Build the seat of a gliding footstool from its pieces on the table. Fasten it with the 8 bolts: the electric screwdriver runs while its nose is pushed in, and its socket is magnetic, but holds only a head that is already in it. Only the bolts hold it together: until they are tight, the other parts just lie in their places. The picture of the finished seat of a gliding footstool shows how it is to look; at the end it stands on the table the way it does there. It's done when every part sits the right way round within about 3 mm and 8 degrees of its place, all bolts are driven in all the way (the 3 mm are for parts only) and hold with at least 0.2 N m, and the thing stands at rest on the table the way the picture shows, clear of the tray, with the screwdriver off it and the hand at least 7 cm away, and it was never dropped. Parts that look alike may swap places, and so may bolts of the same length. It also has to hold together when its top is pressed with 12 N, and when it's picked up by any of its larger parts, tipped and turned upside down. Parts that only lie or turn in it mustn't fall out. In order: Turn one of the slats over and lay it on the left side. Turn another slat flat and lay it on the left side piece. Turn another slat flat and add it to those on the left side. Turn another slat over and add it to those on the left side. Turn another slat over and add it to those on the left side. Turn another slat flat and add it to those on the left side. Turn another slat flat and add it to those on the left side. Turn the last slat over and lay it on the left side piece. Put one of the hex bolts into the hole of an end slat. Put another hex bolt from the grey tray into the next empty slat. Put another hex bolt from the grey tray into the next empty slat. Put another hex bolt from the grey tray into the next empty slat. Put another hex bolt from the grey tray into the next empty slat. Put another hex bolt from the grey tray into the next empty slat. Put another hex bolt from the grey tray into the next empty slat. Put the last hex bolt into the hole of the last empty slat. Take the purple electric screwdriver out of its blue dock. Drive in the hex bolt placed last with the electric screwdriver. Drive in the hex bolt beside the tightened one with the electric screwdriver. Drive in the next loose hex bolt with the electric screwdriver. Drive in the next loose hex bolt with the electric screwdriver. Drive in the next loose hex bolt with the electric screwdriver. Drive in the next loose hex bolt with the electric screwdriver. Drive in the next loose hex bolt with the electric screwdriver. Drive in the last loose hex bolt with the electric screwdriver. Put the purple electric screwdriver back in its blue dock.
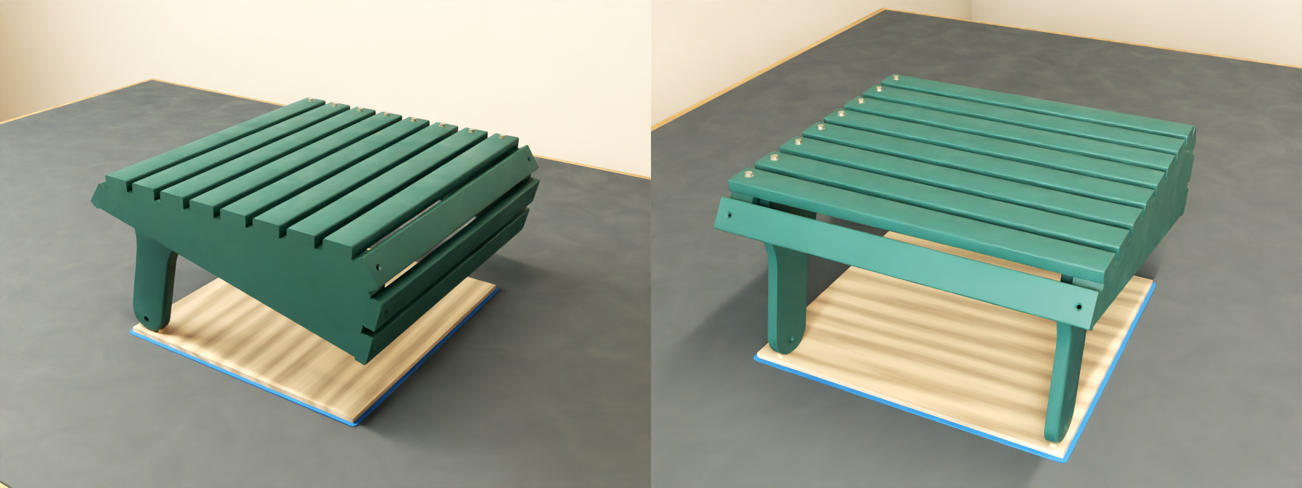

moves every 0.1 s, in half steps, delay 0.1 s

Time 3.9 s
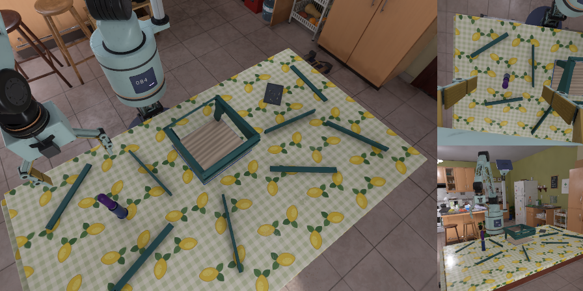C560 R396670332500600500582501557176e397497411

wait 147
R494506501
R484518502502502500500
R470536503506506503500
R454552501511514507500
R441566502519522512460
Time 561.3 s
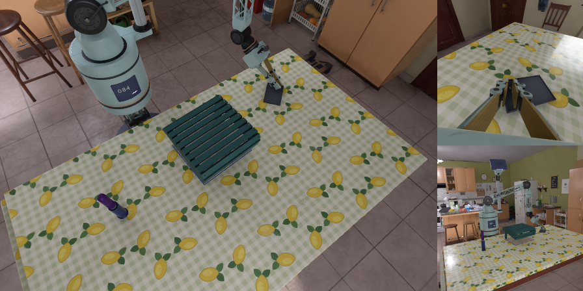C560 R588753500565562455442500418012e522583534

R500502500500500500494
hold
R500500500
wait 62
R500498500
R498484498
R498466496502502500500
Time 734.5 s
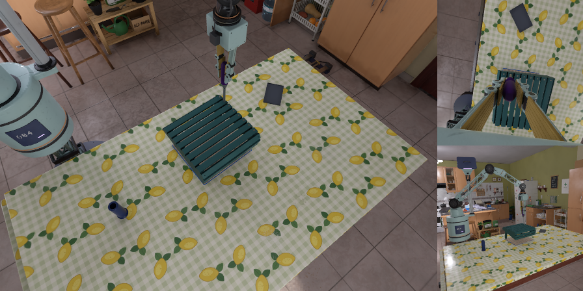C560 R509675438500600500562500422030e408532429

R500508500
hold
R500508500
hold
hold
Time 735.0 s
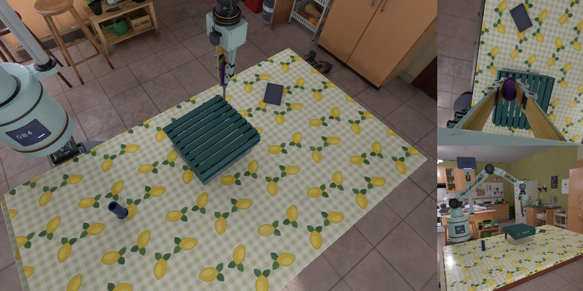C560 R509675438499600500562501422030e408532429

hold
R500508500
hold
hold
hold
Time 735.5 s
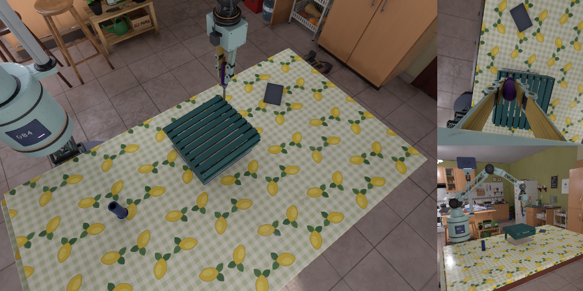C560 R509676438499600500562501422030e408532429

R500508500
hold
hold
hold
hold
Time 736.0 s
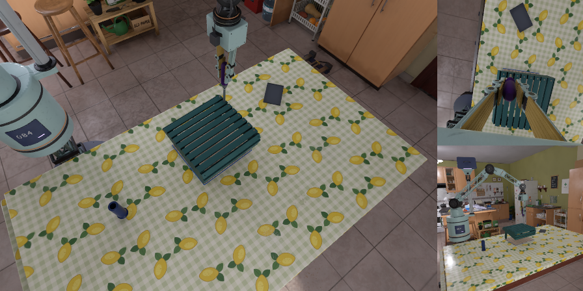C560 R509676438499600500562501422030e408532429

hold
hold
R500508500
hold
hold
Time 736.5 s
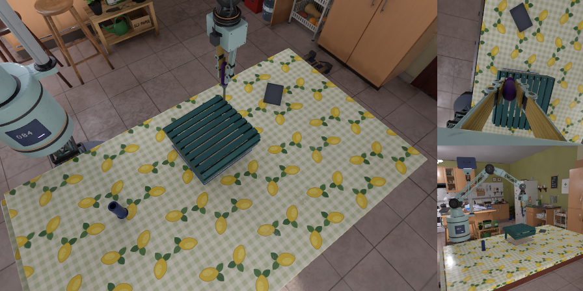C560 R509676438499600500562501422030e408532429

hold
hold
R498508500
hold
hold
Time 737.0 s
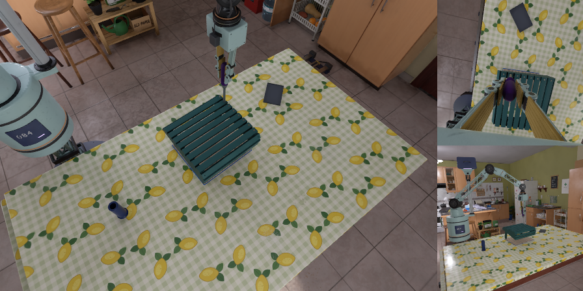C560 R509676438500600500563500422030e408532429

R500508500
hold
hold
hold
hold
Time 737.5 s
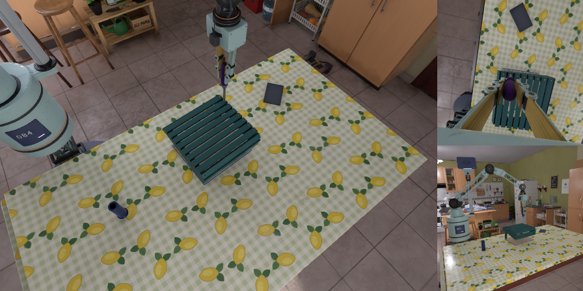C560 R509676438500600500562500422030e408532429

hold
hold
hold
hold
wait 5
R500502500
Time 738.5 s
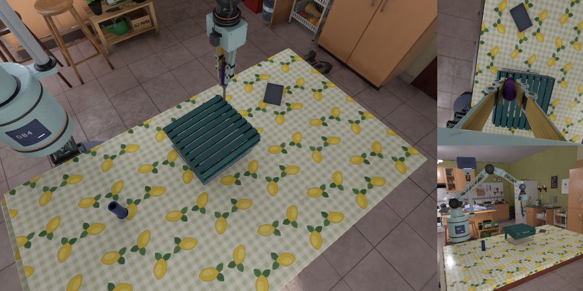C560 R509676438500600500562500422030e408532429

R500486500
R494476503
R476474516
R465480523
R466492521
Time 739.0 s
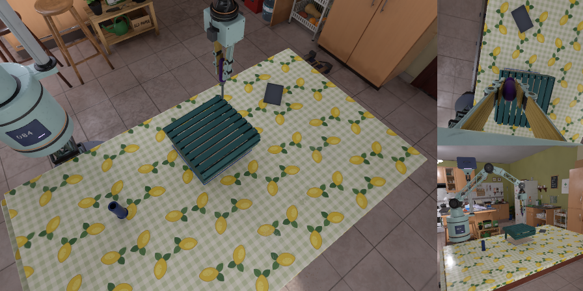C560 R505671441500600500562500422030e404527430

R476500514
R489502509
R496500504
hold
R500496500
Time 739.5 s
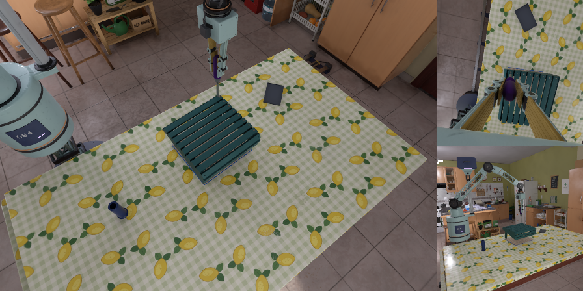C560 R502672443499600500562500422030e402525432

hold
hold
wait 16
R502500502
R505500507
R509500509
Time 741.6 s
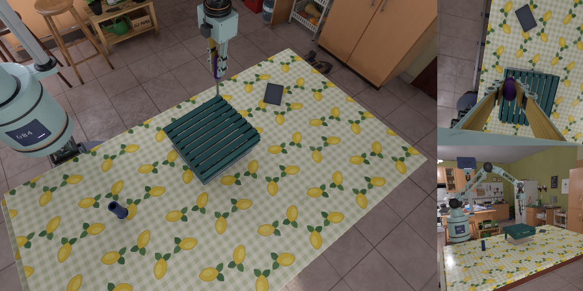C560 R502672443499600500562501422030e403526432

R511500507
R510502505
R506502503
R502502500
R500500500
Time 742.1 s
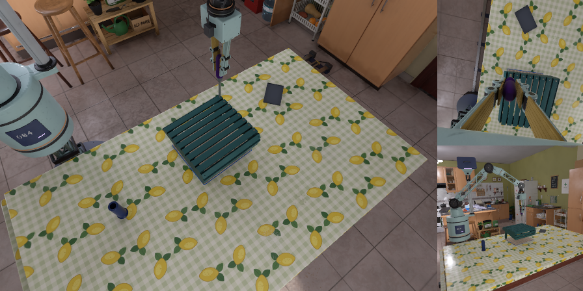C560 R504672445499600500562501422030e404528433

R498500500
R498500500
R500502500
R500502500
R500502500
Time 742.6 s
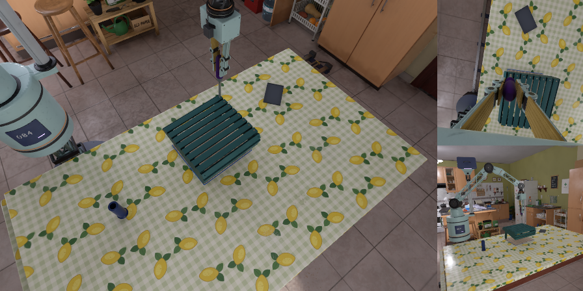C560 R504673445499600500562501422030e404528433

R502504500
R502504500
R500504500
R500506500
R500506500
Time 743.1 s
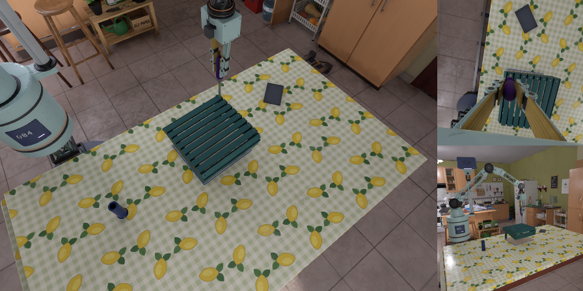C560 R504674445499600500562501422030e405528433

R500506500
R500506500
R498508500
R498510500
hold
hold
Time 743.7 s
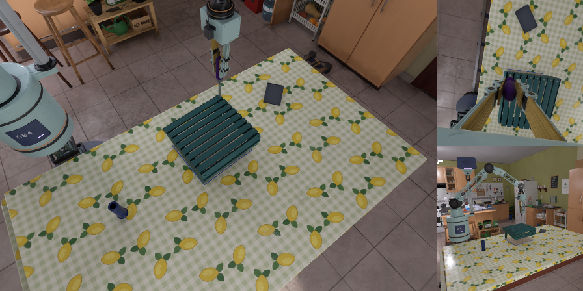C560 R504674445500600500562500422030e405528433

hold
hold
hold
hold
hold
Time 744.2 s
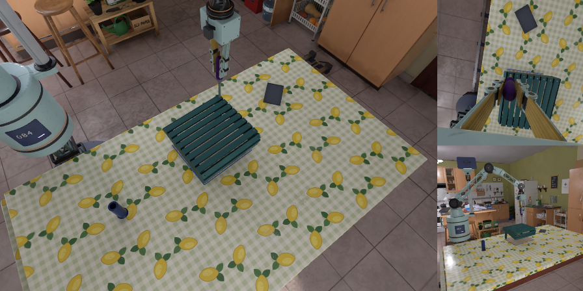C560 R504674445499600500562500422030e405528433

hold
hold
hold
hold
hold
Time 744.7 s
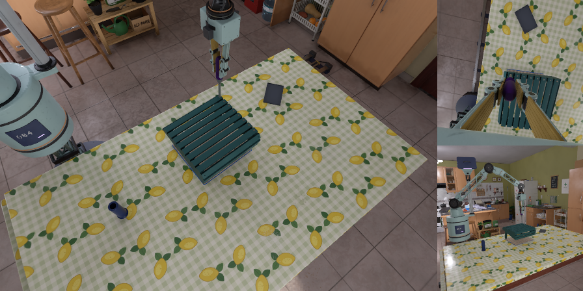C560 R504674445500600500562500422030e405528433

hold
hold
hold
hold
hold
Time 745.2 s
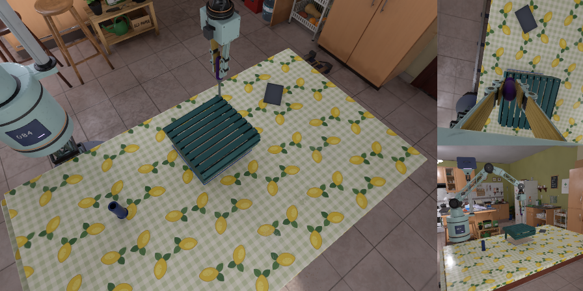C560 R504674445500600500562501422030e405528433

hold
hold
hold
hold
hold
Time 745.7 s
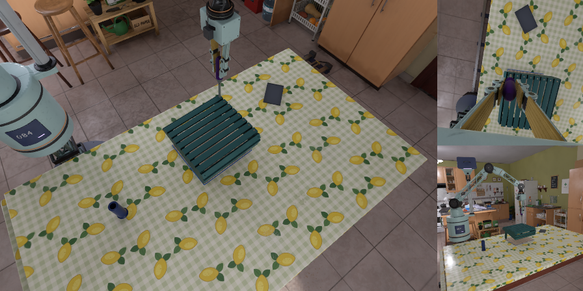C560 R504675445500600500562501422030e405528433

hold
hold
hold
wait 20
R500506500
R500508500
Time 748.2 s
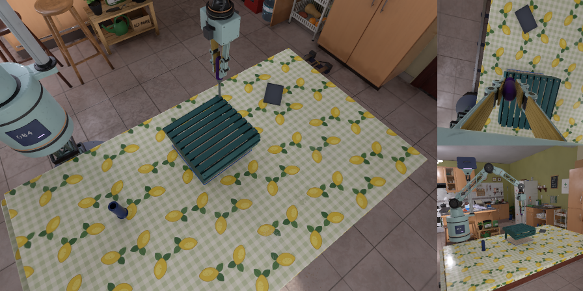C560 R504675445500600500562501422030e405528433

hold
hold
hold
R500508500
hold
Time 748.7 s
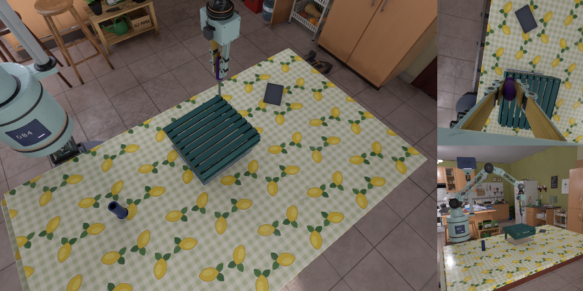C560 R504675445500600500562501422030e405528433

hold
hold
hold
R500508500
hold
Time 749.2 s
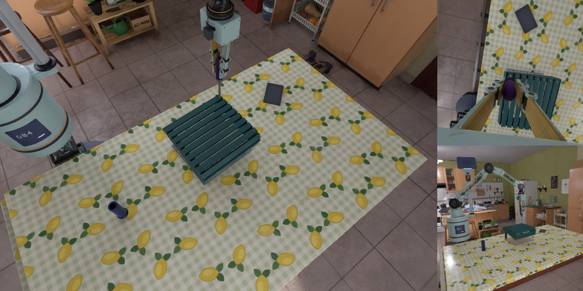C560 R504675445500600500562501422030e405528433

hold
hold
hold
hold
hold
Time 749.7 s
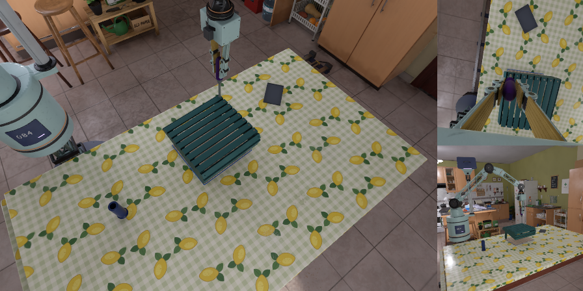C560 R504675445500600500562501422030e405529433

R500508500
hold
hold
hold
R500508500
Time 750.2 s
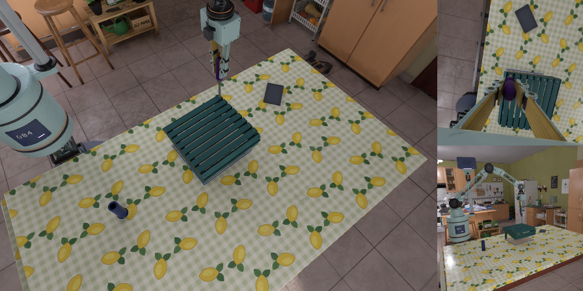C560 R504675445500600500562500422030e405529433

hold
hold
hold
hold
R500508500
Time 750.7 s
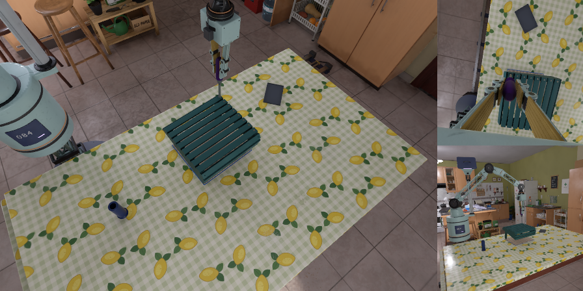C560 R504676445499600500562501422030e405529433

hold
R500508500
hold
R498508500
hold
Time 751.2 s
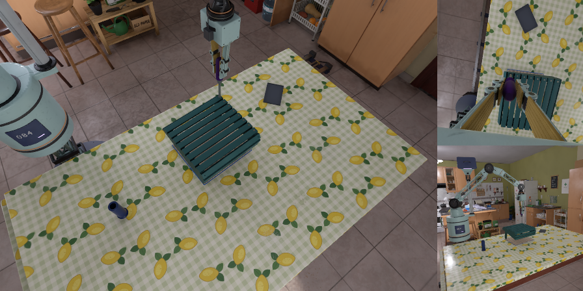C560 R504676445500600500562500422030e405529433

R500508500
hold
hold
R500508500
hold
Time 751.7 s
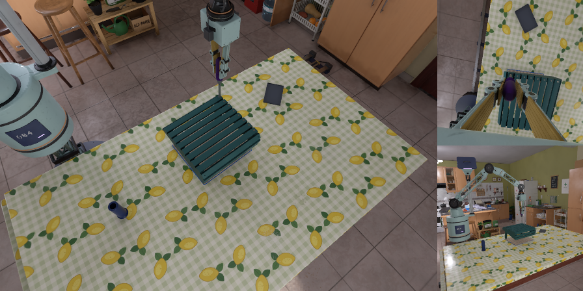C560 R504676445499600500562500422030e405529433

hold
R500508500
hold
hold
hold
